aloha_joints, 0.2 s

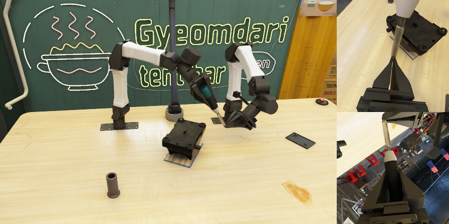R joints 61 3 93 19 117 44, 340 102 266, 79 48 -39, -27 83 48, 32. L joints -7 -11 130 46 41 97, 338 178 150, 27 -72 -64, -96 -21 -17, 3. Camera 1266 -185 761, -86 10 -49, 12 99 1
[-0.128, -0.185, 2.266, 0.794, 0.722, 1.697, 0.05, 1.065, 0.059, 1.628, 0.338, 2.045, 0.770, 0.42]

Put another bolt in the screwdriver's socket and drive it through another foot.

[-0.128, -0.185, 2.263, 0.794, 0.722, 1.699, 0.00, 1.064, 0.064, 1.624, 0.338, 2.043, 0.770, 0.29]
